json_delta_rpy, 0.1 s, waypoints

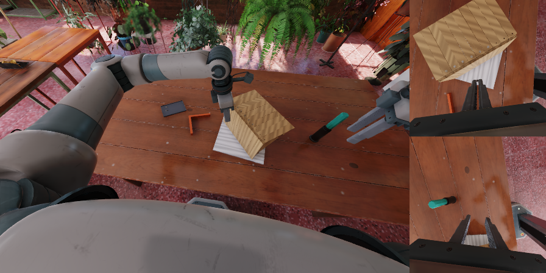R 453 -459 258, 0 0 -100, -93 36 0, 44. L 526 -31 179, 6 -21 -97, -97 -24 -1, 6. Base. Camera 123 8 653, 52 8 -85, 15 -99 0

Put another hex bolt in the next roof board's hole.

{"right": {"position": {"x": 0.0, "y": 0.0, "z": -0.2}, "rotation": {"roll": 0.0, "pitch": 0.0, "yaw": 0.5}}, "left": {"position": {"x": -33.5, "y": -74.4, "z": 22.5}, "rotation": {"roll": -13.7, "pitch": -2.7, "yaw": 17.6}, "grip": 0.00}, "base": {"forward": 0.1, "left": -0.3, "turn_left": 0.0}}
